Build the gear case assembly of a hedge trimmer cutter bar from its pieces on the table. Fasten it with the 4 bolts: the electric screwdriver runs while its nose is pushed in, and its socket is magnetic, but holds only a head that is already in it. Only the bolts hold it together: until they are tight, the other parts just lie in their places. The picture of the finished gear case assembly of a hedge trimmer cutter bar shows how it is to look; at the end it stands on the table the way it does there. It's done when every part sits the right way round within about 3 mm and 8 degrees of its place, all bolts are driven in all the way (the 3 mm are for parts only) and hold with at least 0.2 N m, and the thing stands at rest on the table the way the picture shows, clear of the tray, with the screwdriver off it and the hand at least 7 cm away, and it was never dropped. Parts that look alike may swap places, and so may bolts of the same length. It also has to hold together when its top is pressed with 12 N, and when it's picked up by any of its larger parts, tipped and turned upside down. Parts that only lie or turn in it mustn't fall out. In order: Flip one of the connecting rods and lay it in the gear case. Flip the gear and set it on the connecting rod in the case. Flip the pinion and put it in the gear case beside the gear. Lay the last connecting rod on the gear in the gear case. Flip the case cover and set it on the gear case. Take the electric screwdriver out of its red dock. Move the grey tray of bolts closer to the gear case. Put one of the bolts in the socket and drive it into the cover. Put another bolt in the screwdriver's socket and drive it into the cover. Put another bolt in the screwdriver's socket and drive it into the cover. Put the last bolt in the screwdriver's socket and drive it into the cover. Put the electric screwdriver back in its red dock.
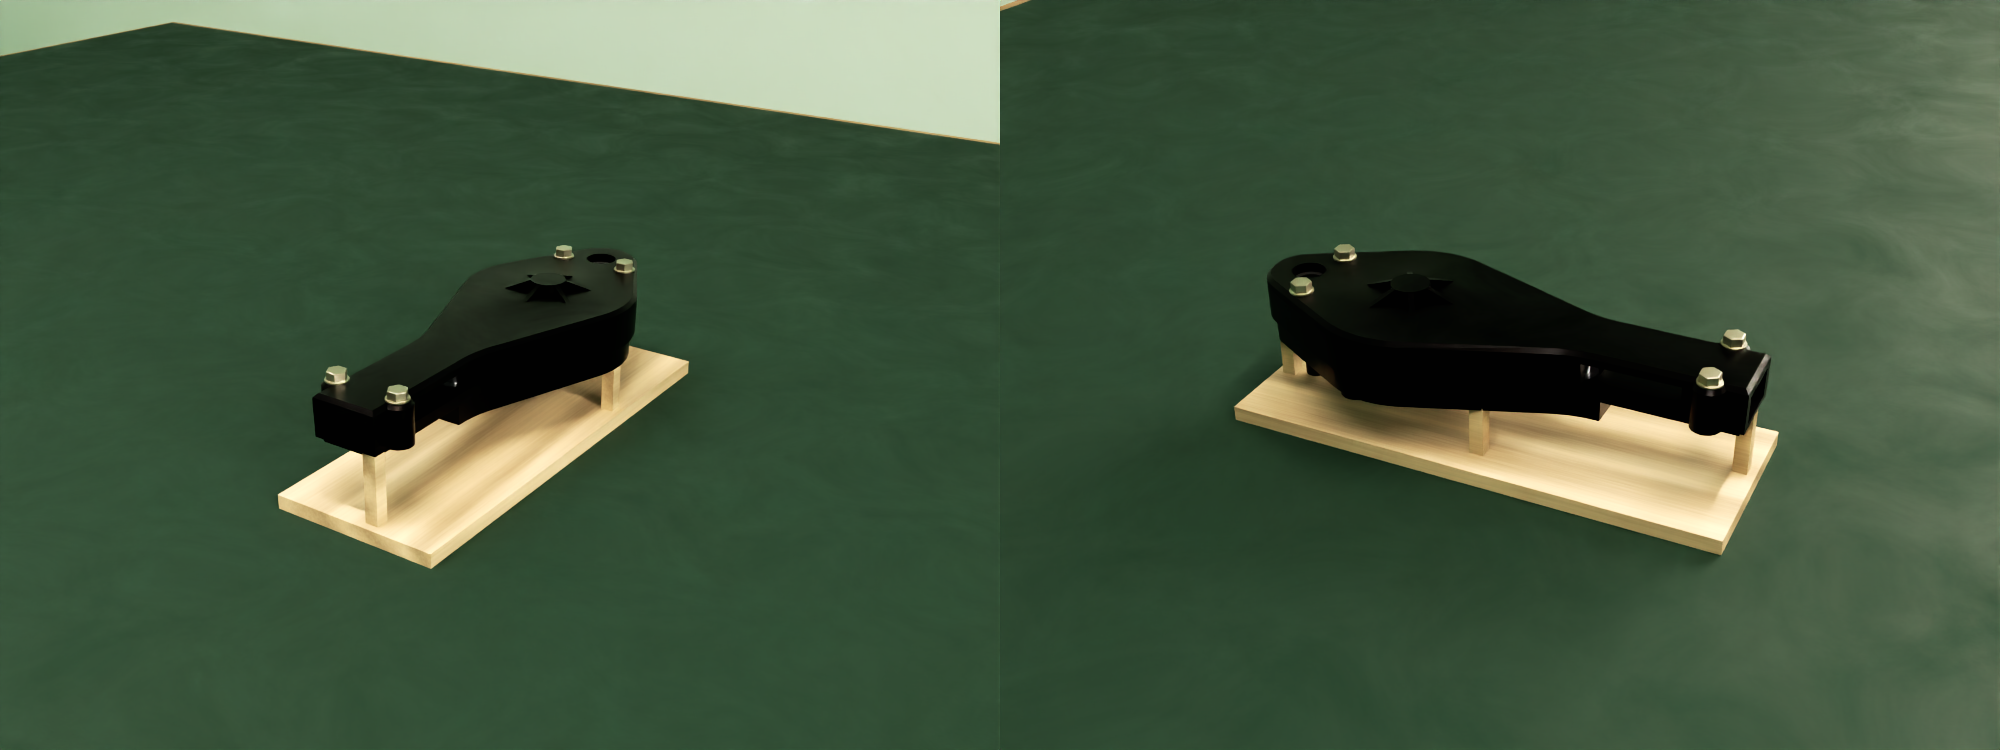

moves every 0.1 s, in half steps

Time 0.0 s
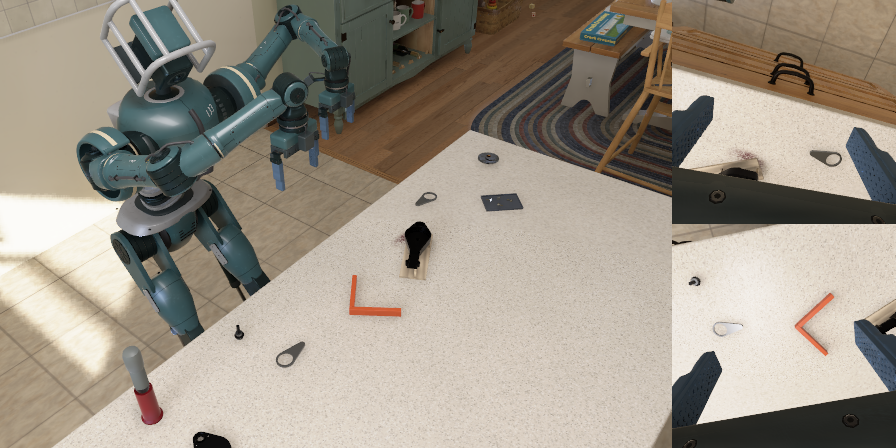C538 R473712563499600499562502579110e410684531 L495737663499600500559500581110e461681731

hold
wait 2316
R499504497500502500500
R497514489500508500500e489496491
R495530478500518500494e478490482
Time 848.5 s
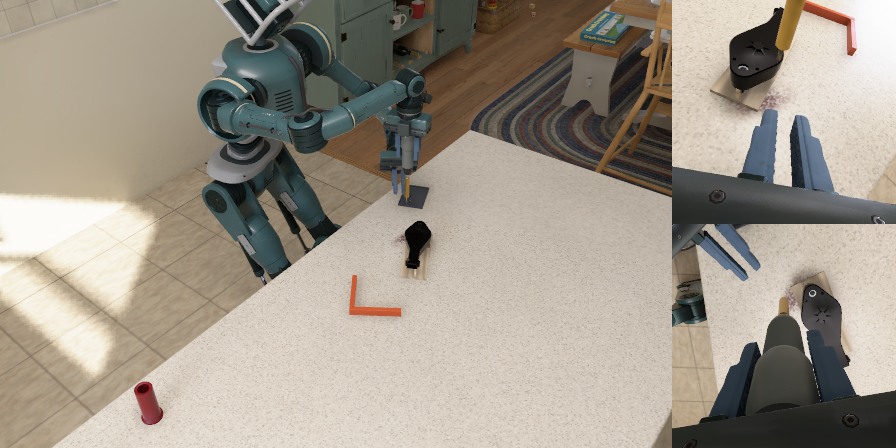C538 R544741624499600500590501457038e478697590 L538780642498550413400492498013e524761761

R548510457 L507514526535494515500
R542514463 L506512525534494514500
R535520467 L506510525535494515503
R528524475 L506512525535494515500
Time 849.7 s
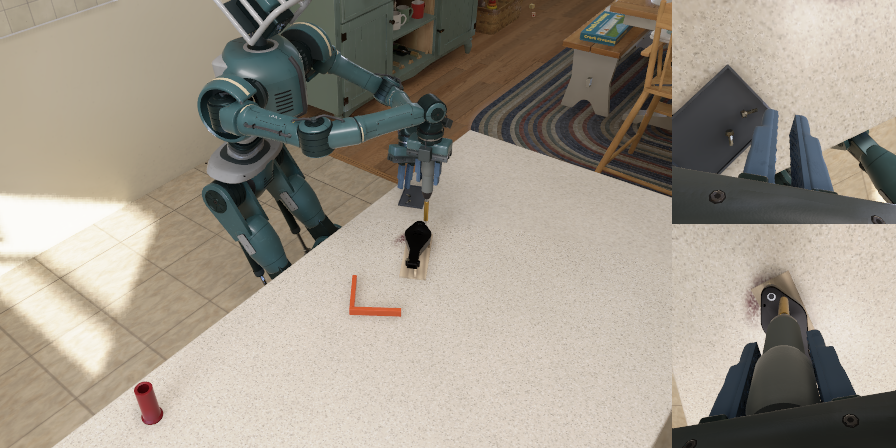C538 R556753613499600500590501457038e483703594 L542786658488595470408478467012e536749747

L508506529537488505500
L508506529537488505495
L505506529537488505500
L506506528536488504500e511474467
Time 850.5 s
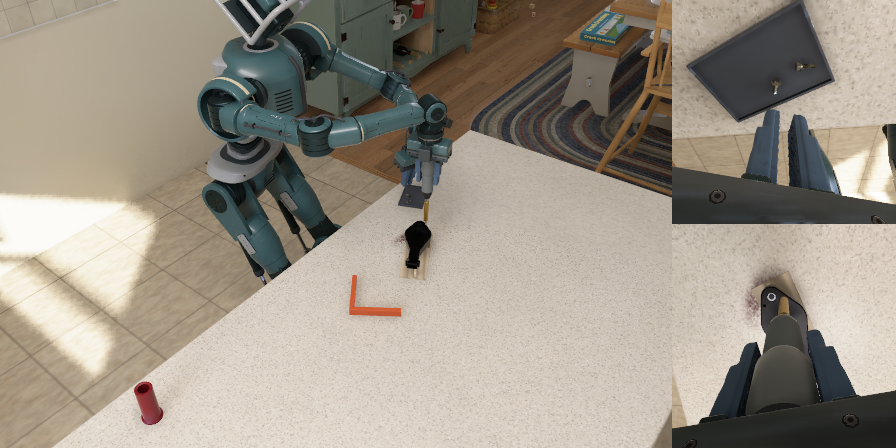C538 R556753613499600500590501457038e483703594 L545790669483597519417496445010e541739733

L504538517522492502500e502488475
L502538508
L501530503
L500516500
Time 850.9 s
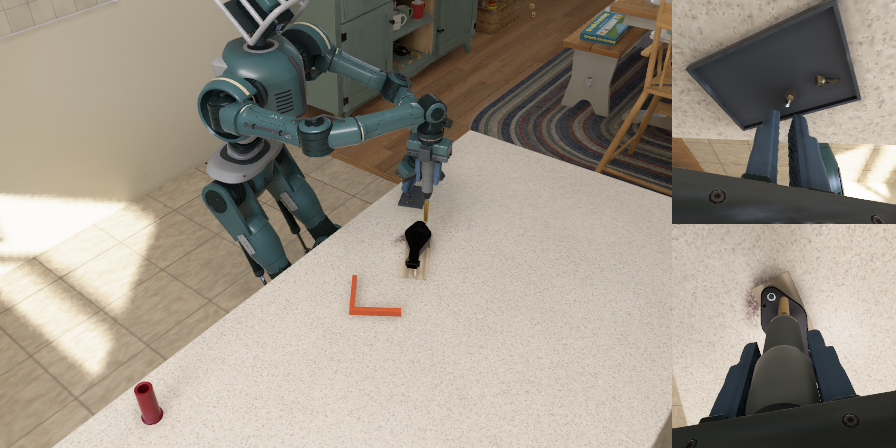C538 R556753613499600500590501457038e483703594 L546798672481594528419501441010e541738729

hold
hold
hold
hold
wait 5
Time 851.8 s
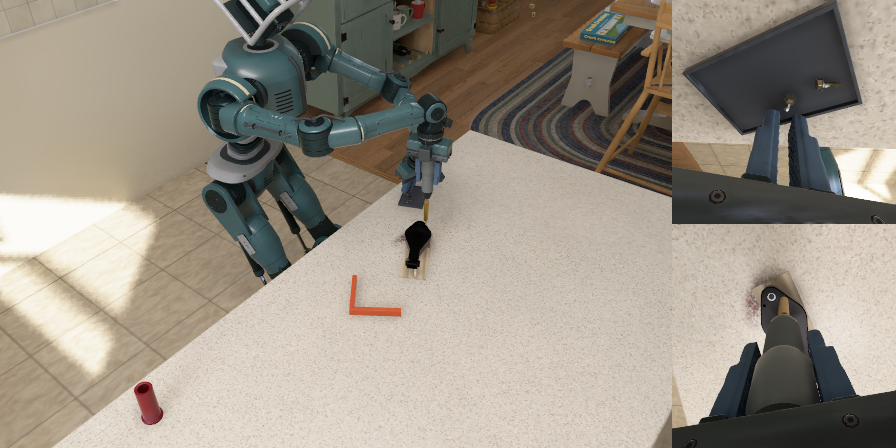C538 R556753613499600500590501457038e483703594 L546798672481594527419501442010e541738729

hold
hold
hold
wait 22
R499500502
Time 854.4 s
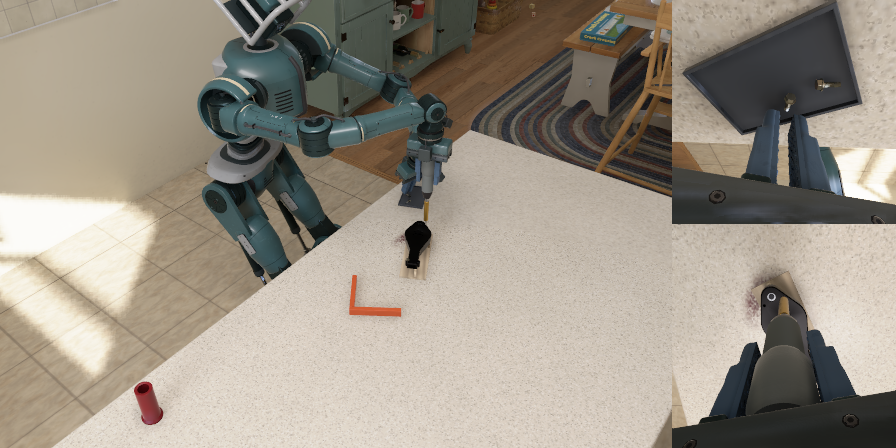C538 R556753613499600500590501457038e483703594 L546798672481594527419501442010e541738729

R496506502
R496508502
hold
hold
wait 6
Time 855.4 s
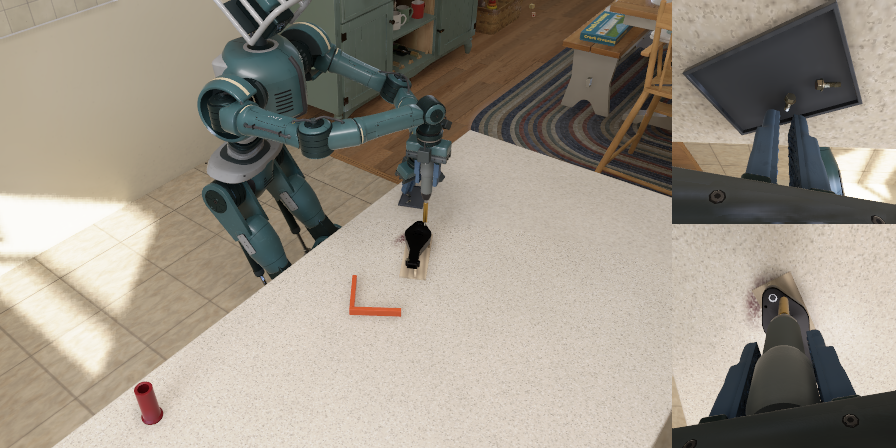C538 R555754613499600500590501457038e482704594 L546798672481594527419501442010e541738729

hold
hold
R500498500
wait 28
R501500498
R500502500
R500504500
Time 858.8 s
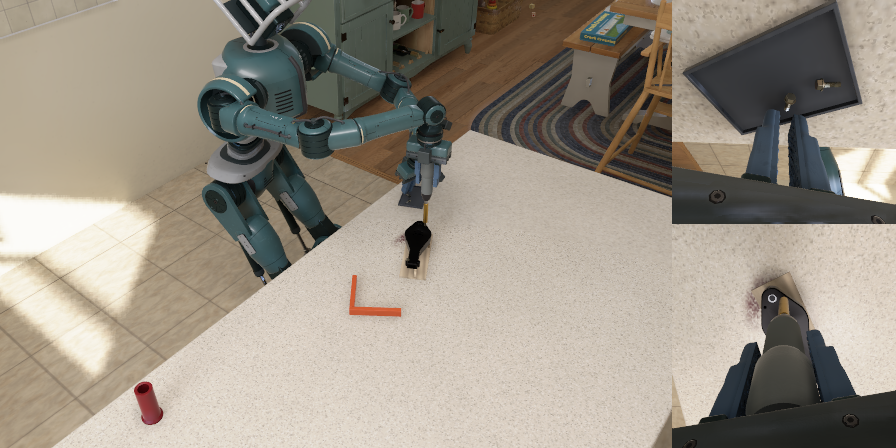C538 R556755613499600500590501457038e482704594 L546798672481594527419501442010e541738729

hold
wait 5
R500500500
R500502500
R500508500
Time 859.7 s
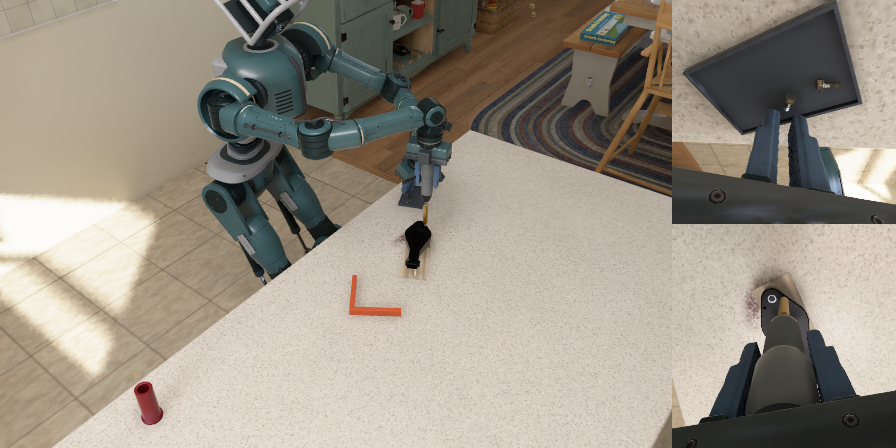C538 R556756613499600500590501457038e482704594 L546798672481594527419501442010e541738729

R500512500
R498512499
R498510499
R498512499 L500502500
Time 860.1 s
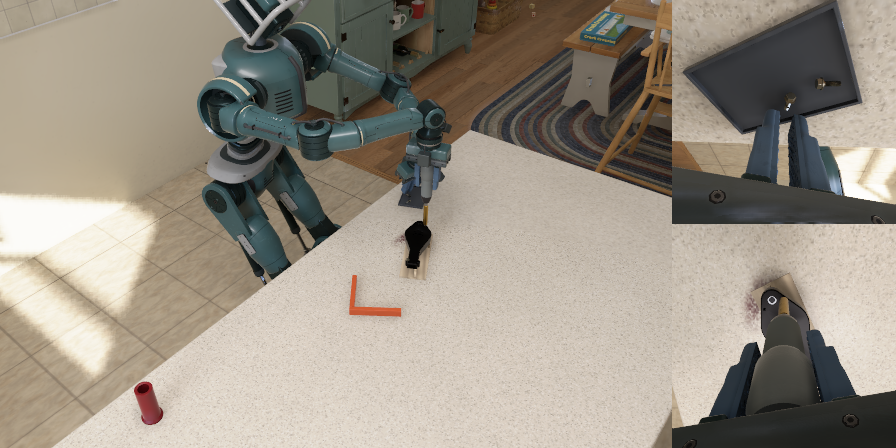C538 R555757613499600500590501457038e482705593 L546798672481594527419501442010e541738729

R500510500499500502500
R500510500
hold
hold
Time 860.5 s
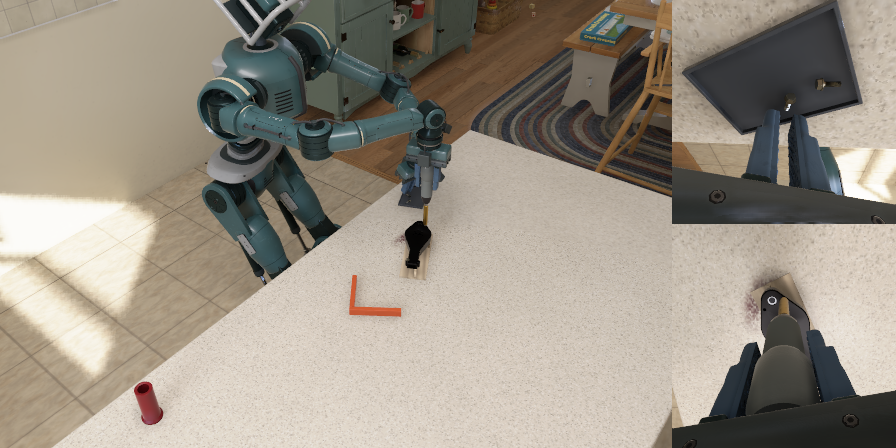C538 R556757613499600500590501457038e483705594 L546798672481594527419501442010e541738729

hold
hold
R498510499
hold
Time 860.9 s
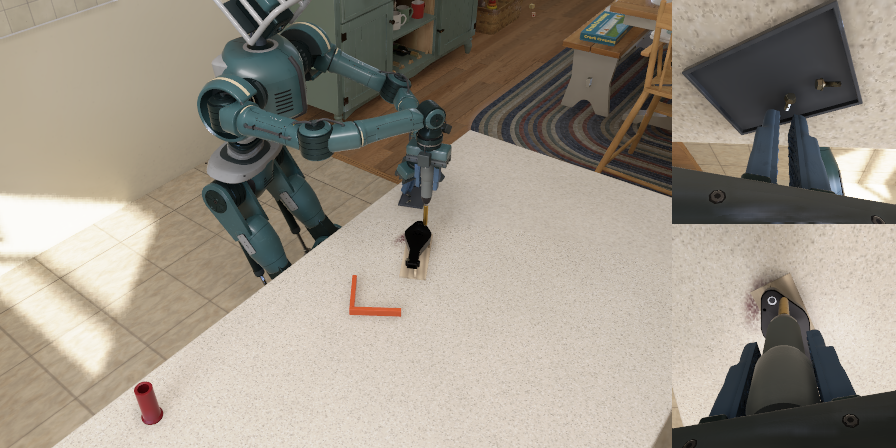C538 R556757613499600500590501457038e483705594 L546798672481594527419501442010e541738729

hold
hold
R500510500
hold
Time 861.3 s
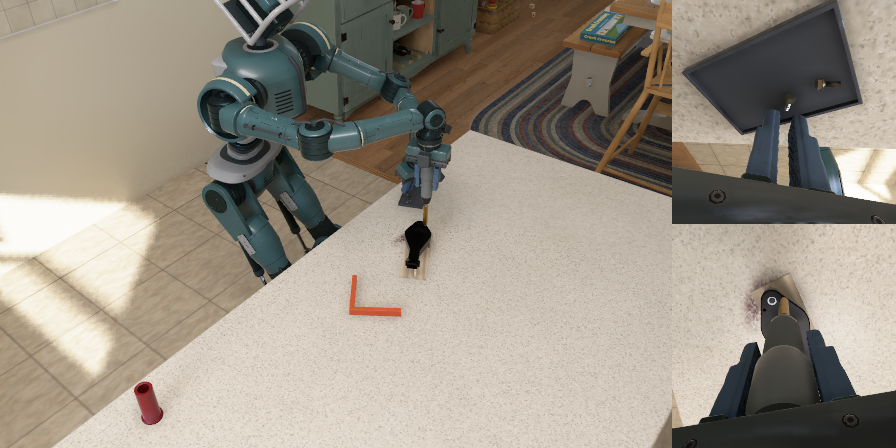C538 R556758613499600500590501457038e483705594 L546798672481594527419501442010e541738729

hold
R498510499 L500500500
hold
R500510500
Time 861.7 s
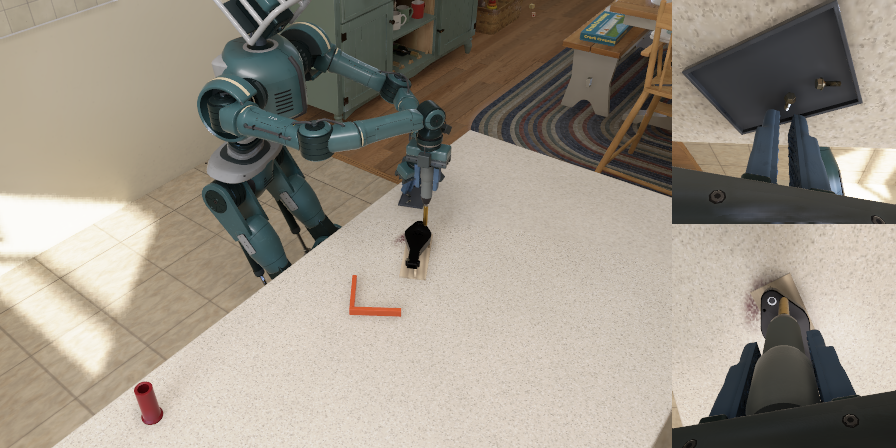C538 R556758613499600500590501457038e483705594 L546798672481594527419501442010e541738729

R501510498
hold
R498510499
hold
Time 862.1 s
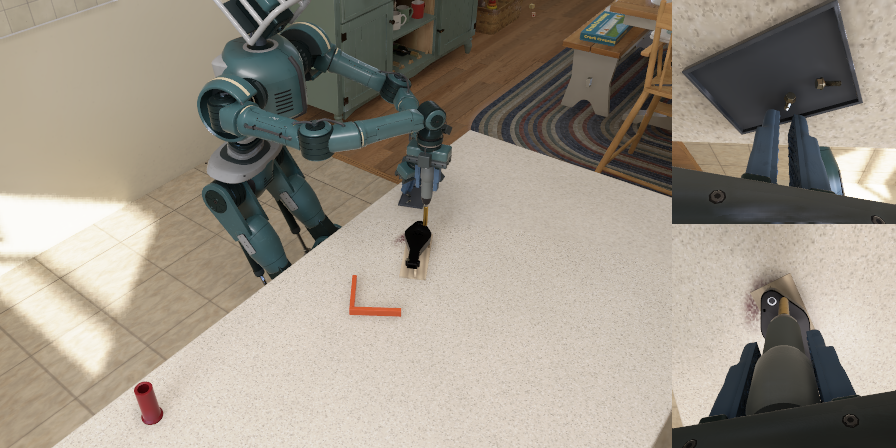C538 R556758613499600500590501457038e483706594 L546798672481594527419501442010e541738730

hold
R500510500
hold
hold
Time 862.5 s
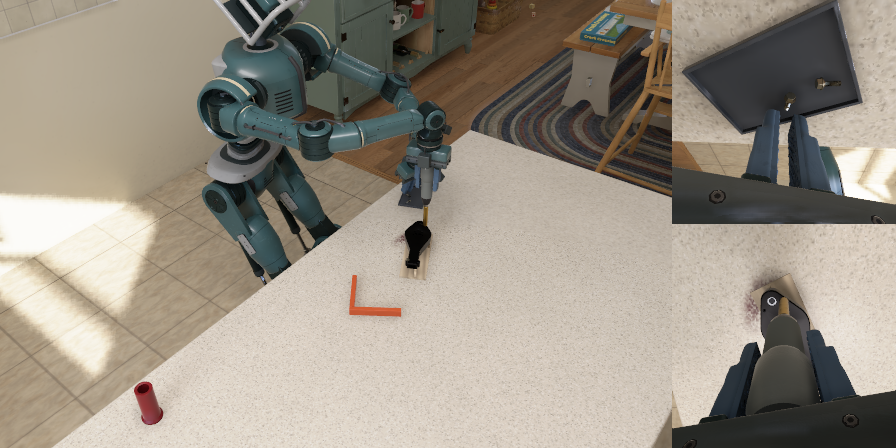C538 R556758613499600500590501457038e483706594 L546798672481594527419501442010e541738730

R498508499
hold
R499510497
hold
